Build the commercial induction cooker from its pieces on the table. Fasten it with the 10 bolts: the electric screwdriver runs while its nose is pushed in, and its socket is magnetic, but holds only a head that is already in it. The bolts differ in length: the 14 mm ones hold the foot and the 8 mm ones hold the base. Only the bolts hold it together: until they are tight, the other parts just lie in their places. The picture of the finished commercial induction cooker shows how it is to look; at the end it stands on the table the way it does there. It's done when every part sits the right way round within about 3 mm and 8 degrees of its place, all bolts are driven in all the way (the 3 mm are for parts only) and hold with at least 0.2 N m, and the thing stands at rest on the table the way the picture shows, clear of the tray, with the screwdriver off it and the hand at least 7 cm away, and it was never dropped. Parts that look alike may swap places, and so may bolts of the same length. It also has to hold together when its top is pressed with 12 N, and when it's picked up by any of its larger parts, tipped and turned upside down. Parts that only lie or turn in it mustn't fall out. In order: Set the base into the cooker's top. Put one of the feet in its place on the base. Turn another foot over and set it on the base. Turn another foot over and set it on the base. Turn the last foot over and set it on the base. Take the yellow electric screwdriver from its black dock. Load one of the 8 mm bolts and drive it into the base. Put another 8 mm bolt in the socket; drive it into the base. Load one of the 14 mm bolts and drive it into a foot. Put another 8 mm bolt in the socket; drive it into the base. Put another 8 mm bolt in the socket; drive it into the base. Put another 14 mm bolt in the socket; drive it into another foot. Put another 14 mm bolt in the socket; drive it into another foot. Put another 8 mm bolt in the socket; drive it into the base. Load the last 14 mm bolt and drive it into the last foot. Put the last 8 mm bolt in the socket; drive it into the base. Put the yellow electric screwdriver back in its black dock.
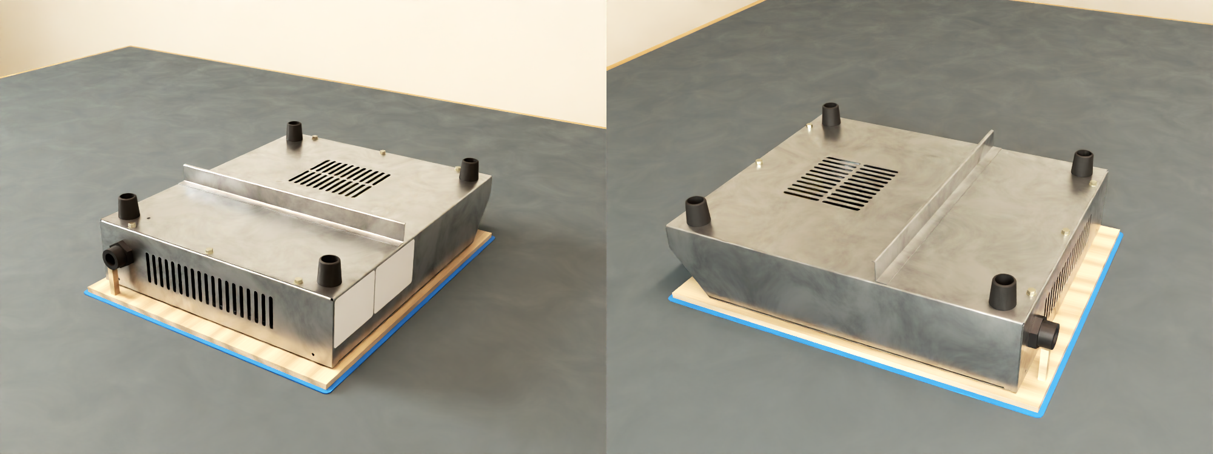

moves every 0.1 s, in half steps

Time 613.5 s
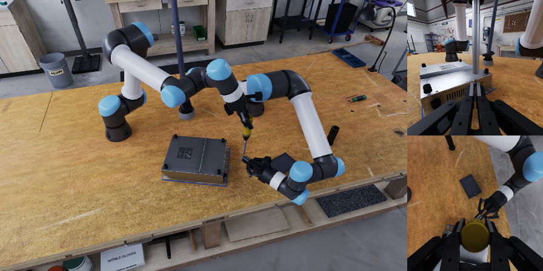C543 R544669449547588503505501400036 L544722447429500571571500571003

L498500504
hold
hold
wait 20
R499500498
R499502498
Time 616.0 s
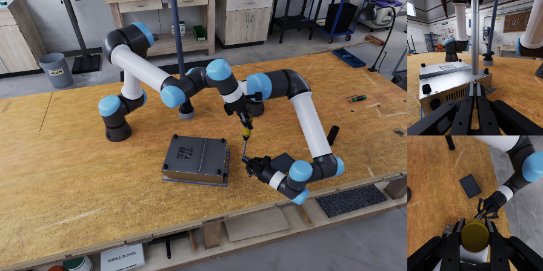C543 R544669449547588503505501400036 L544722447429500571571500571003

R496506498
R496510498
R498510497
R499506498
R498504501
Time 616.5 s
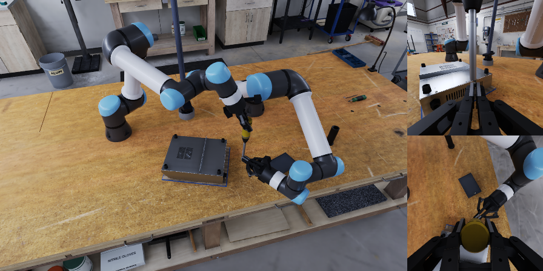C543 R543672448547588503505501400036 L544722447429500571571500571003

R498504501
R498506501
hold
R498500501
R498502501
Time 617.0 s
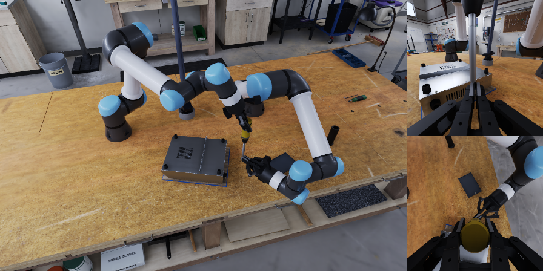C543 R543673448547588503505501400036 L544722447429500571571500571003

hold
hold
L500498500500500500497
hold
hold
L499500498
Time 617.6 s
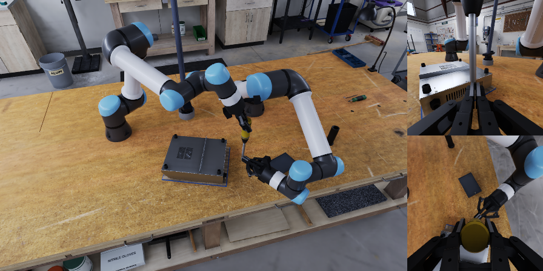C543 R543673448547588503505501400036 L544723447429500571571500571002

hold
L500500500
L501498502501500502500
hold
hold
hold
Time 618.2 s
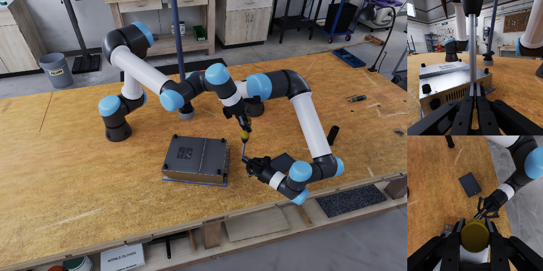C543 R543673448547588503505501400036 L544723447429500571571500571002

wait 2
R501500502
R503500505
R502500506
hold
R500504500
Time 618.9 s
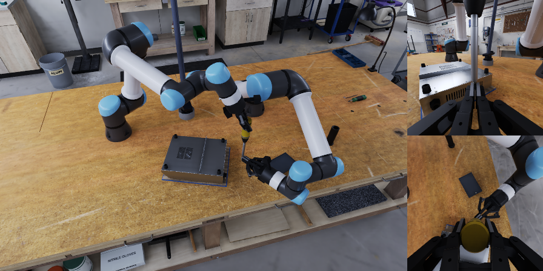C543 R543673449547588503505501400036 L544723447429500571571500571002

R500508500
R500510500
R500508500
R502508499
hold
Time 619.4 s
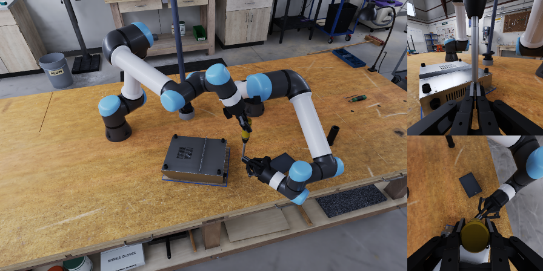C543 R544674449547588503505501400036 L544723447429500571571500571001

R502504499
R500498500
R500496500
hold
hold
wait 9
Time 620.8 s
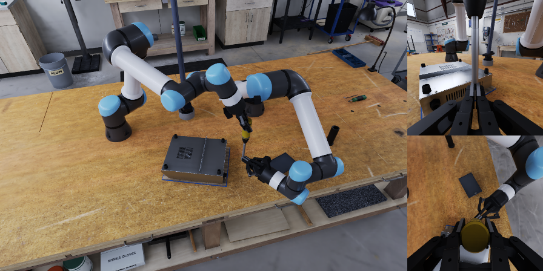C543 R544673449547588503505501400036 L544723447429500571571500571002

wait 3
L499500498500500500503
hold
R500498500 L502500499
R500496500
R500490500 L507502495
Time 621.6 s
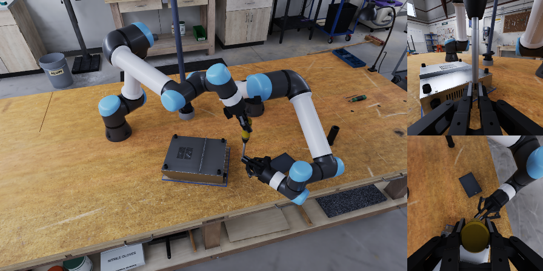C543 R544673449547588503505501400036 L544723447429500571571500571008

R498482501 L512504489499498498500
R496478508 L520506486495494493500
R491478519 L527508486491486487500
R482482534 L531510493483478480500
R469492551 L533512499478472472500
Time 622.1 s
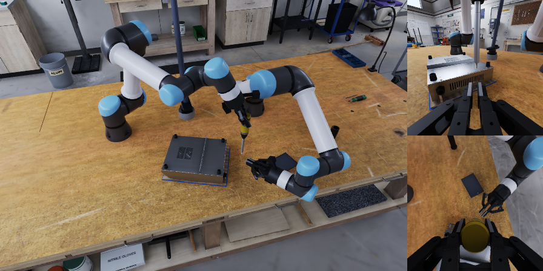C543 R542669453547588503505501400036 L550725444423511563563499577008

R460500565 L531512503478468464500
R457510574 L532512507477464460500
R456514580 L533510509477464457500
R454516581 L535510508481464455500
R456516580 L536512506484464453500
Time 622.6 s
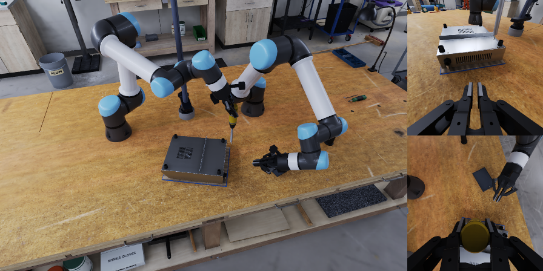C543 R530672474547588503504501400036 L559728446419549532535498594008

R460516569 L536512506487462453500
R468516556 L535512508488462452500
R480512534 L535514508493464451500
R488508518 L537512508496464452500
R496504508 L537512508500464451500
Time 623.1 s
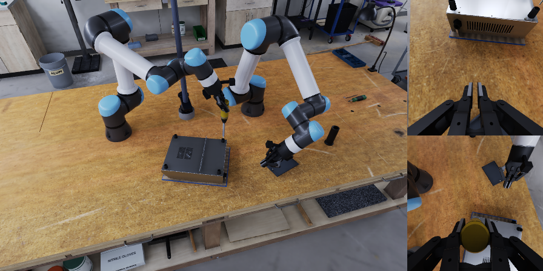C543 R523676486547588503504501400036 L569732448441581502501498600008

L536510509503464452500
L538510510506464452500
L538510510510464452500
L538512510514464454500
L536512509515466458500
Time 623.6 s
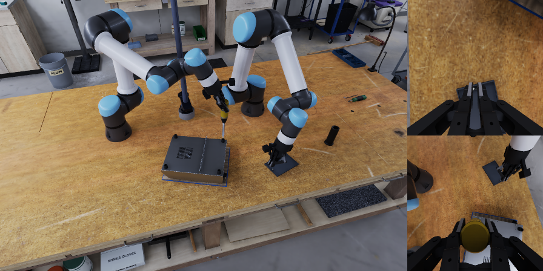C543 R523676487547588503505501400036 L579735450481598496467498594008

L531516510515468462500
L525516507513476469500
L515516504510486479500
L507514503505492489500
L501510502
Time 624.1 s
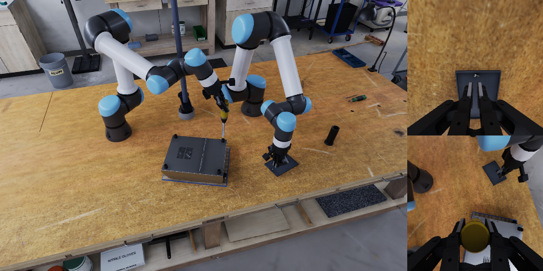C543 R523676487547588503505501400036 L585739452504600503449499586008

L500504500500500497500
hold
hold
hold
hold
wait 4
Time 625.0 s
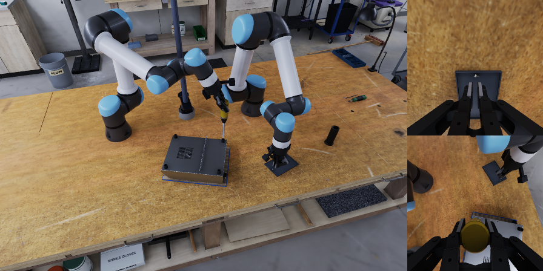C543 R523676487547588503505501400036 L585739452505600503449500586008

hold
hold
hold
hold
hold
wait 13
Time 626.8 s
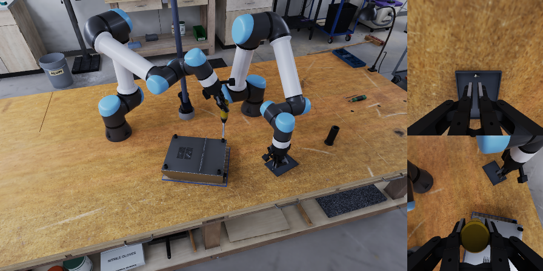C543 R523676487547588503505501400036 L585739452505600503449500586008

hold
hold
hold
hold
hold
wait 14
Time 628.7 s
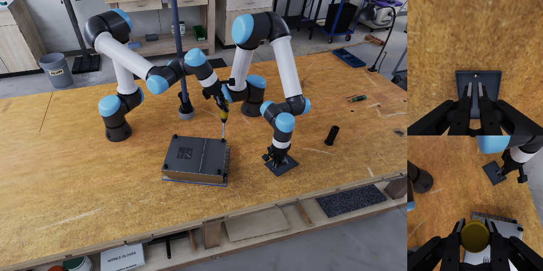C543 R523676487547588503505501400036 L585739452505600503449500586008

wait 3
L499500498
L498500497
L491500494500500503500
L479500490498500504500
L470502485496500505492
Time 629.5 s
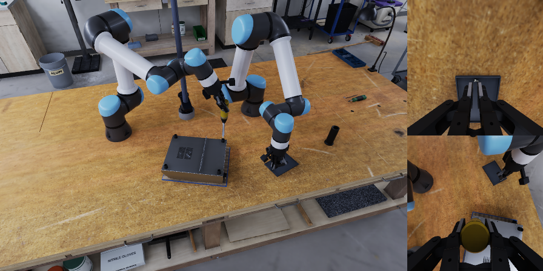C543 R523676487547588503505501400036 L582739450503600502448500586008

L470506485496500505500
L476512487498500504500
L487514492
L493514497500500503500
L497514500
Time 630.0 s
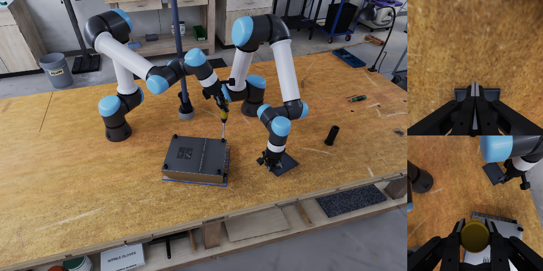C543 R523676487547588503505501400036 L577743448500600501448499586000

L500512500
L503506500
L504502502
L505502504
L508500504
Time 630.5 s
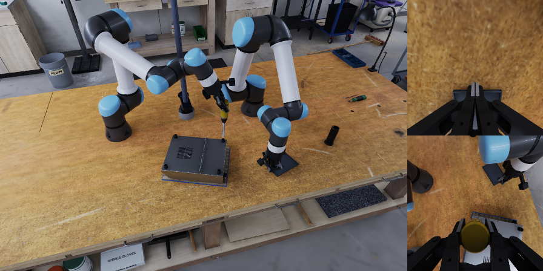C543 R523676487547588503505501400036 L578744448500600501448499586000

L511500505
L512500506
L511500509
L510500508
L512500506
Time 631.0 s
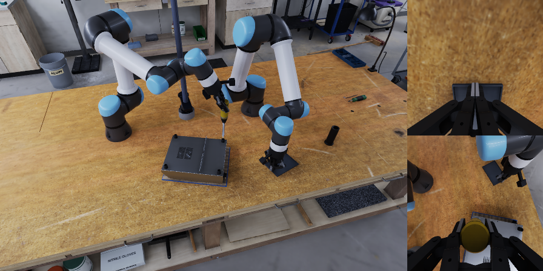C543 R523676487547588503505501400036 L581744450500600501448499586000

L512500506
L512500506
L509500506
L508500504
hold
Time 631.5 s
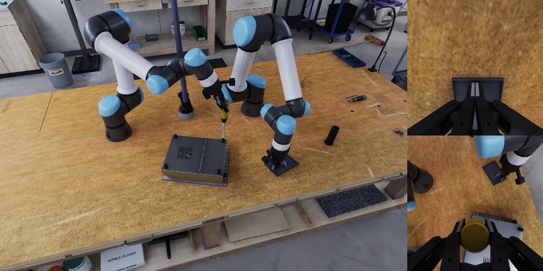C543 R523676487547588503505501400036 L584744451500600501448499586000

L501500502
hold
hold
hold
hold
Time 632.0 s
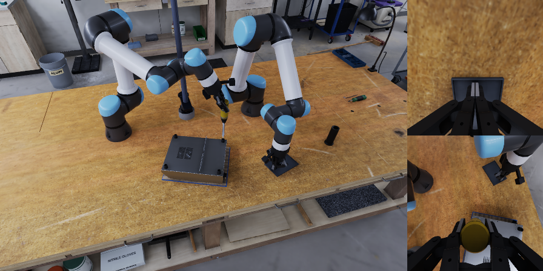C543 R523676487547588503505501400036 L584744452500600501448499586000

hold
hold
hold
hold
L503496500
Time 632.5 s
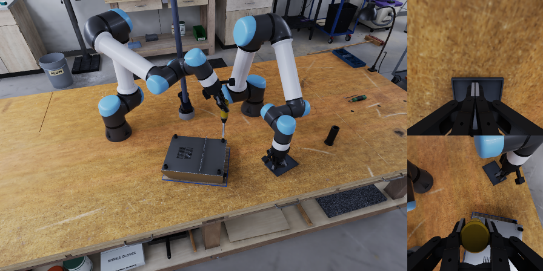C543 R523676487547588503505501400036 L584744452500600501448499586000

L503492500
L505488504500500500514
L509484506500500500509
L516478509
L521476512
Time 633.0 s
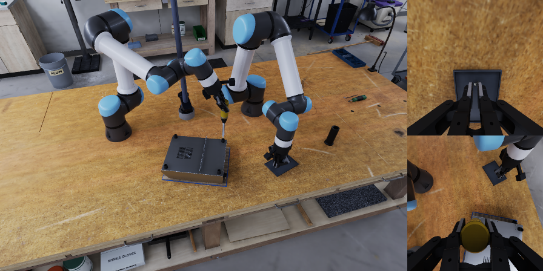C543 R523676487547588503505501400036 L587740453500600501448499586008

L521478512
L515484511
L510490508
L505494504
hold
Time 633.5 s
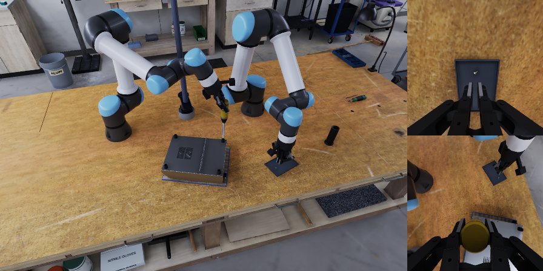C543 R523676487547588503505501400036 L590736455500600501448499586008

hold
hold
hold
hold
hold
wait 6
